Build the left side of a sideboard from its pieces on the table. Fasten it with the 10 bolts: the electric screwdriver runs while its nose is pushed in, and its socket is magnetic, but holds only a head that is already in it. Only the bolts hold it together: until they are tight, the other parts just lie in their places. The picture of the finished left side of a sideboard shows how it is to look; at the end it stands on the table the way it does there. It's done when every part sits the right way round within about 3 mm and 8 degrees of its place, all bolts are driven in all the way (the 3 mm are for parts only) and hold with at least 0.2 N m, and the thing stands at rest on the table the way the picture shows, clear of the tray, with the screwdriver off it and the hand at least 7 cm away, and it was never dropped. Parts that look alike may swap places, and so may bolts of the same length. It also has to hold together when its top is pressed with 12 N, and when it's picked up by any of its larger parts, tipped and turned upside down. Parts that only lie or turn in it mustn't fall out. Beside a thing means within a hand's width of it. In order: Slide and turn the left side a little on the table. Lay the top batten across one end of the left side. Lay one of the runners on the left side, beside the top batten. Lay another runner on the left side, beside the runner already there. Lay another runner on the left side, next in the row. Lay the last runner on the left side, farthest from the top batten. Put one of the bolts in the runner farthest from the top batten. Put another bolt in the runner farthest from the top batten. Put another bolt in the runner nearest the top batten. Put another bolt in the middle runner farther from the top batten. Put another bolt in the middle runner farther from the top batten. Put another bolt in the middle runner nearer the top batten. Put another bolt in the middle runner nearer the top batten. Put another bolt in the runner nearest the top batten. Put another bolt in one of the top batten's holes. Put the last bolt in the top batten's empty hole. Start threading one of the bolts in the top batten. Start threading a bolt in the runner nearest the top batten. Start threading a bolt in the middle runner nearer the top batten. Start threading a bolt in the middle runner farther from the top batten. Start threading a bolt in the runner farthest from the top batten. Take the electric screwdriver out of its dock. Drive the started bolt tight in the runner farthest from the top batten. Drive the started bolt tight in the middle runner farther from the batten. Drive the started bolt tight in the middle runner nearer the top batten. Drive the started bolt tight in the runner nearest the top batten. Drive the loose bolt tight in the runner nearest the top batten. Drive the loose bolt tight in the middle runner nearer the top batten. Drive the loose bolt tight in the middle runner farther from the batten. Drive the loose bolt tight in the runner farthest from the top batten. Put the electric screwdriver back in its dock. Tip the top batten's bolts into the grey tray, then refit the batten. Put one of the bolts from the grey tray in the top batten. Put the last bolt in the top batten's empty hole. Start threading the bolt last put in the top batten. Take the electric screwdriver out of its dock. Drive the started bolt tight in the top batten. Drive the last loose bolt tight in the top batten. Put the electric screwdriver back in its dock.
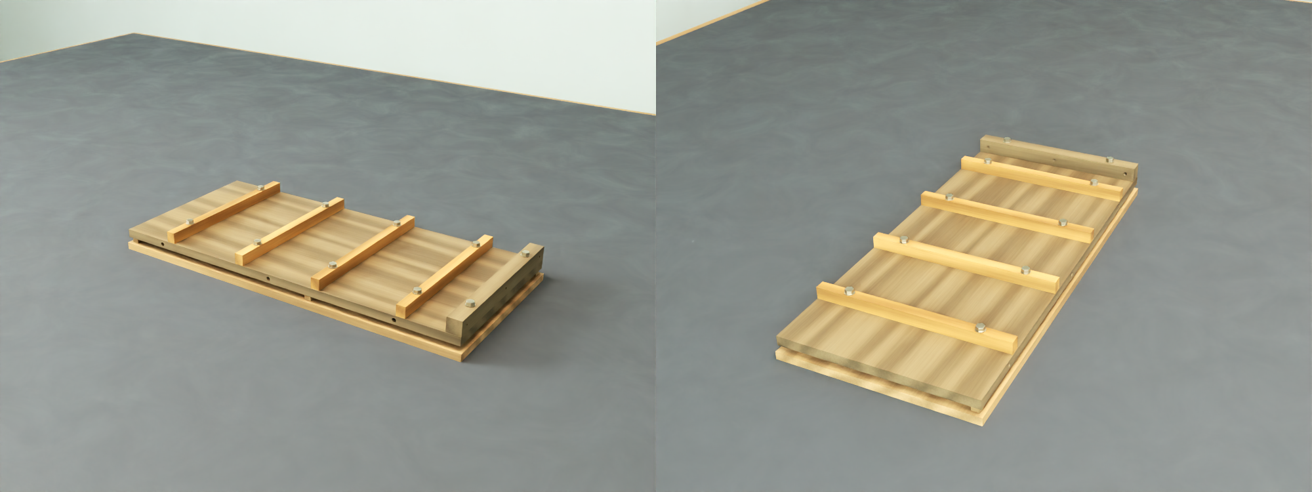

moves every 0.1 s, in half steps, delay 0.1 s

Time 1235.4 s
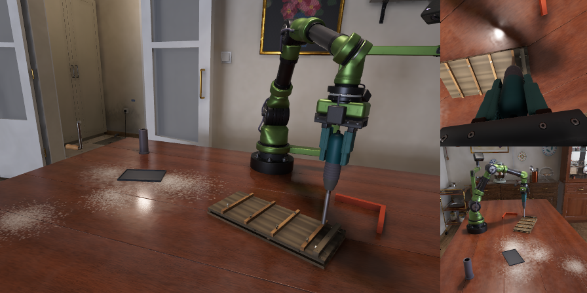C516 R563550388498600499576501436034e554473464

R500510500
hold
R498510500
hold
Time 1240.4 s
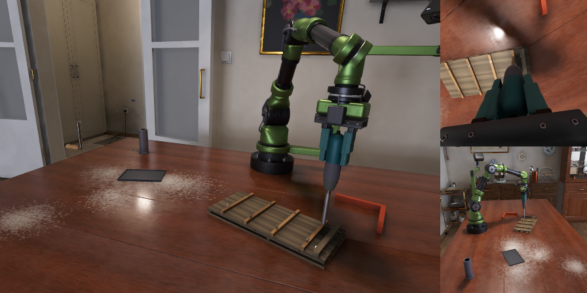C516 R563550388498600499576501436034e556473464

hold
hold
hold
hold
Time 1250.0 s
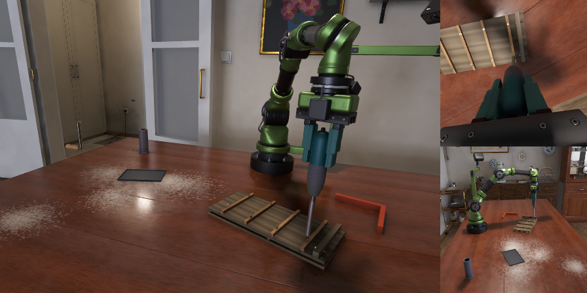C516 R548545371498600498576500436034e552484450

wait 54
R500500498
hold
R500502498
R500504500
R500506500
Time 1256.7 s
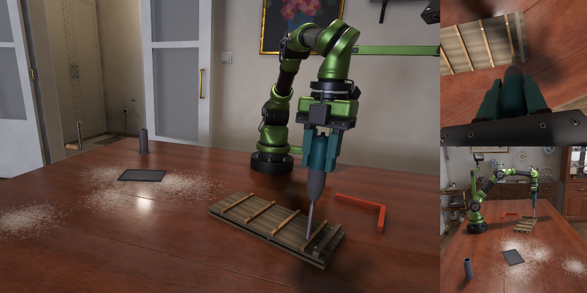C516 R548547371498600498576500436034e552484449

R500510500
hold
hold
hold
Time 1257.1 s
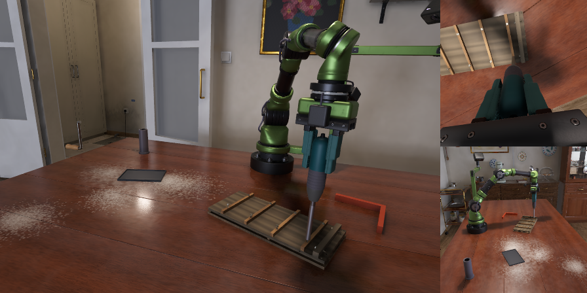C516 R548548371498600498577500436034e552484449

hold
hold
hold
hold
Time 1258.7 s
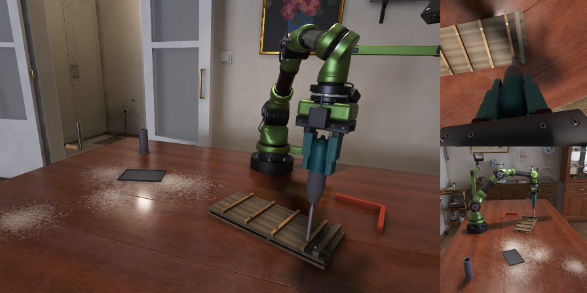C516 R548549371498600498576500436034e552484449

hold
hold
hold
hold
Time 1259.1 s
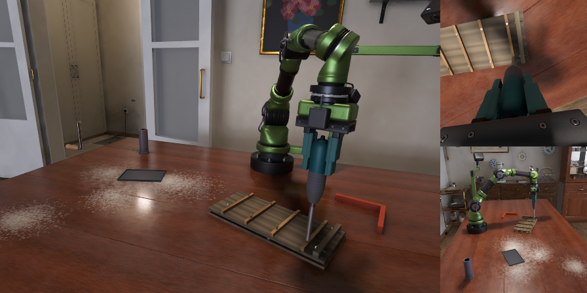C516 R548549371498600498576500436034e552484449

hold
hold
R500514500
hold
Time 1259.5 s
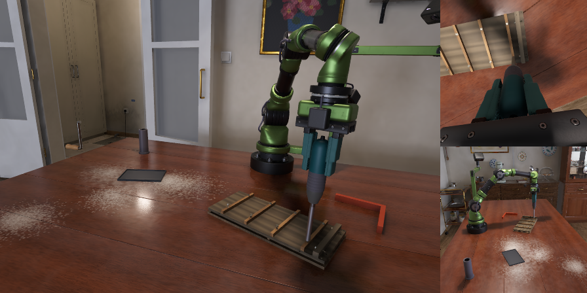C516 R548549371498600498576500436034e552484449

hold
hold
hold
R500514500
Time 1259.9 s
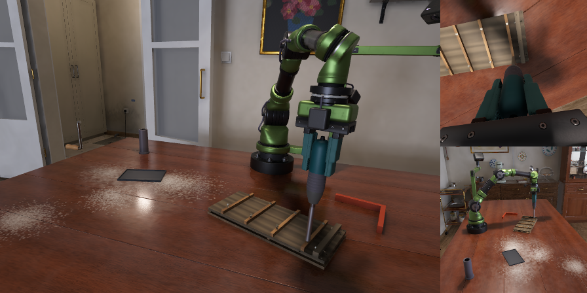C516 R548549371498600498576500436034e552484449

hold
hold
hold
hold
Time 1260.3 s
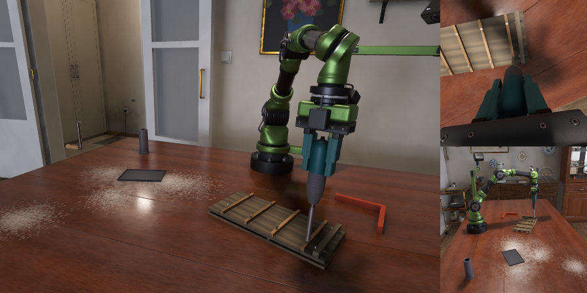C516 R548549370498600498577500436034e552484449

R500514500
hold
hold
hold
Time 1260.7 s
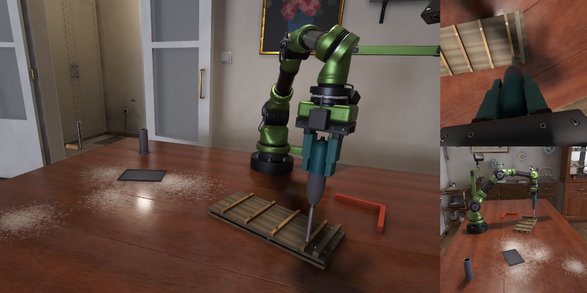C516 R548549370498600498577500436034e552484449

hold
hold
hold
hold
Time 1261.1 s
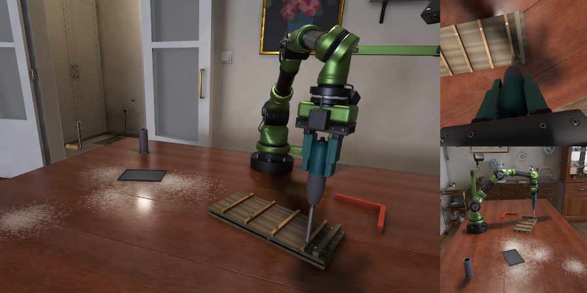C516 R548549370498600498577500436034e552484449

hold
hold
R500512500
hold
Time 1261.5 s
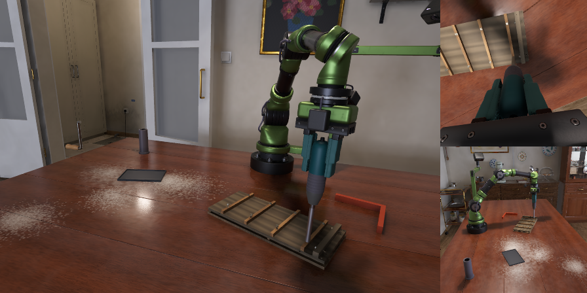C516 R548549370498600498577500436034e552484449

R500514500
hold
hold
hold
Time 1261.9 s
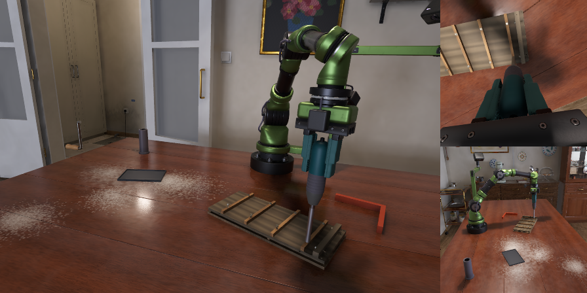C516 R548550370498600498577500436034e552484449

hold
hold
R500514502
hold
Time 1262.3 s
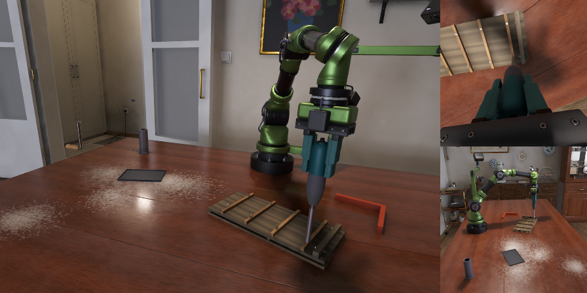C516 R548550371498600498577500436034e552484449

hold
hold
R500514500
hold
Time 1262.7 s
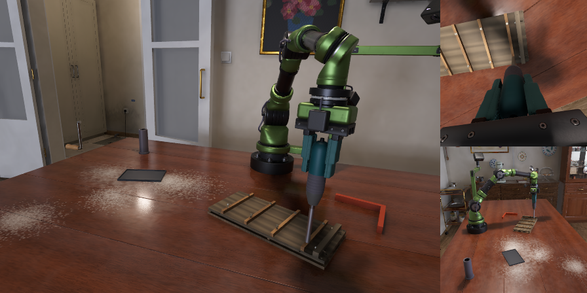C516 R548550371498600498577500436034e552484449

hold
hold
hold
hold
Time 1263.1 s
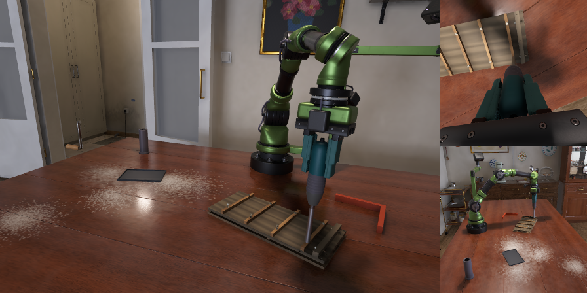C516 R548550370498600498577500436034e552484449

hold
hold
Re512502498
hold
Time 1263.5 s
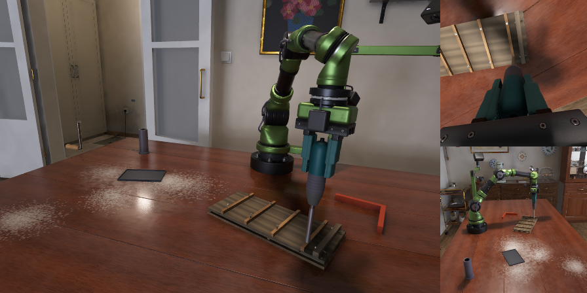C516 R548550371498600498577500436034e553484449

hold
hold
hold
hold
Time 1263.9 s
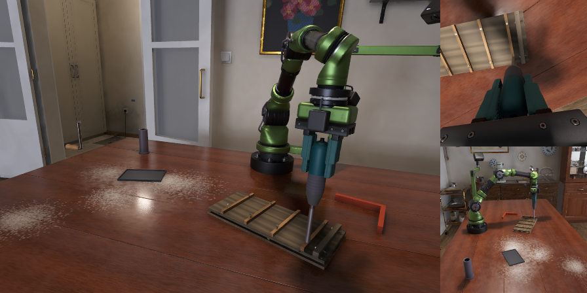C516 R548550370498600498577500436034e553484449

hold
hold
hold
hold
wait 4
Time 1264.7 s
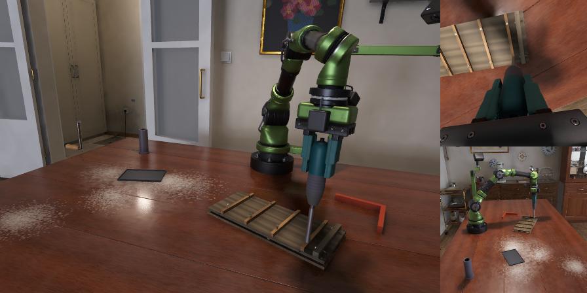C516 R548550370498600498577500436034e553484449

hold
hold
hold
hold
hold
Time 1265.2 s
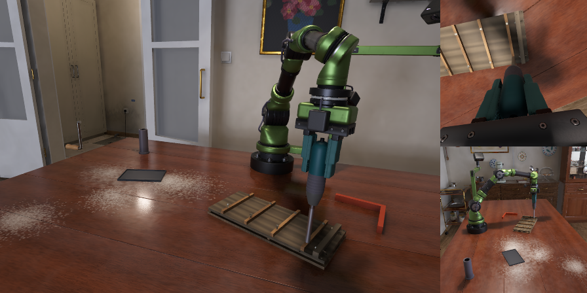C516 R548550370498600498576500436034e553484449

hold
hold
hold
hold
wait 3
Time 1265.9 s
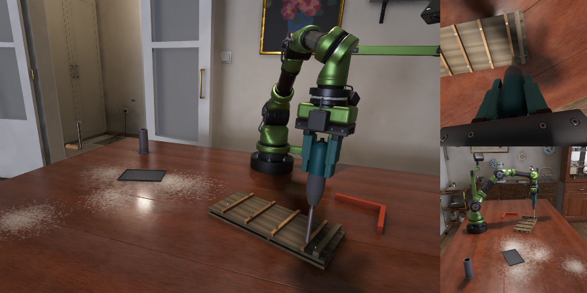C516 R548550370498600498576500436034e553484449

hold
hold
hold
hold
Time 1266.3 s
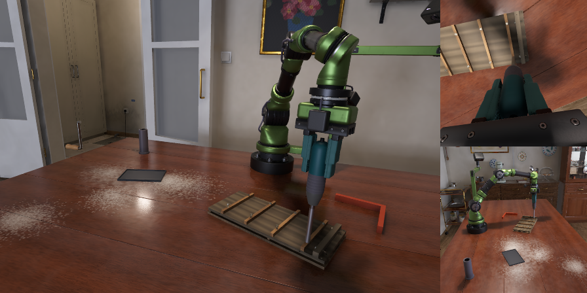C516 R548550371498600498576500436034e553484449

hold
hold
hold
hold
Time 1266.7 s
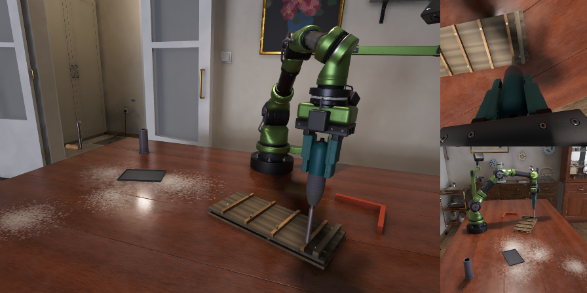C516 R548550370498600498576500436034e553484449

hold
hold
hold
hold
hold
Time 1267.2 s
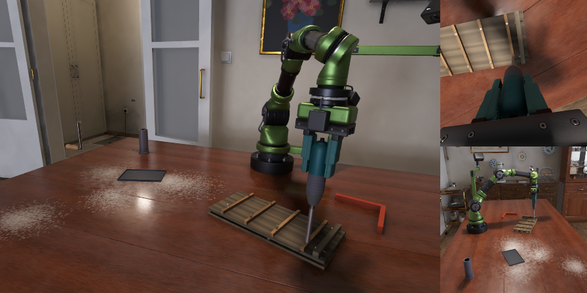C516 R548550370498600498576500436034e553484449

hold
hold
hold
hold
hold
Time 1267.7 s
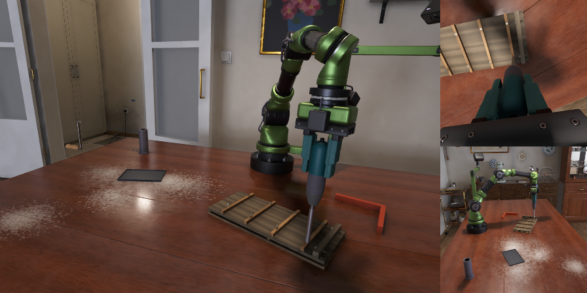C516 R548550370498600498576500436034e553484449

hold
hold
hold
hold
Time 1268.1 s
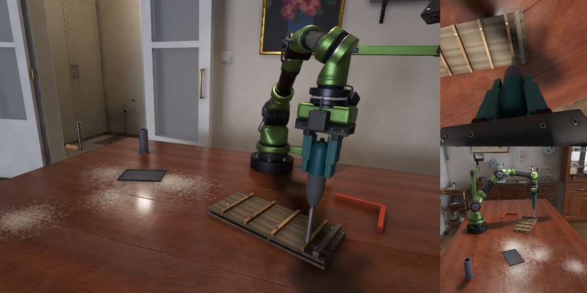C516 R548550370498600498576500436034e553484449

hold
hold
hold
hold
hold
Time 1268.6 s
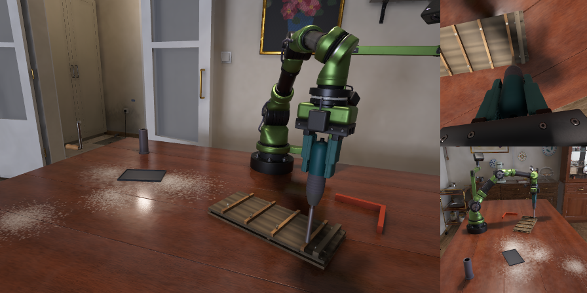C516 R548550370498600498576500436034e553484449

hold
hold
hold
hold
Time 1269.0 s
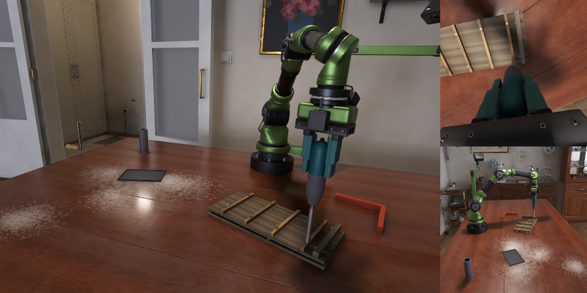C516 R548550370498600498576500436034e553484449

hold
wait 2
R500510502
R498502502498500498500
R493494505497500495500
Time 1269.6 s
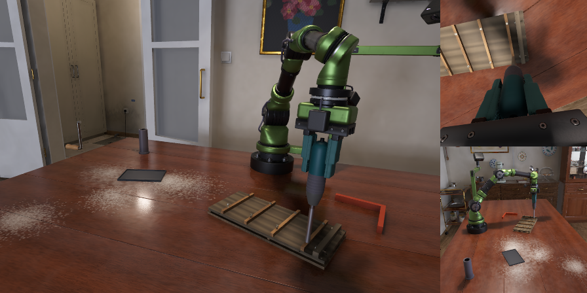C516 R548550371498600498576500436034e553484449

R486498512491500491500
R481502517486500486500
R478502521484500483500
R476504520484500483500
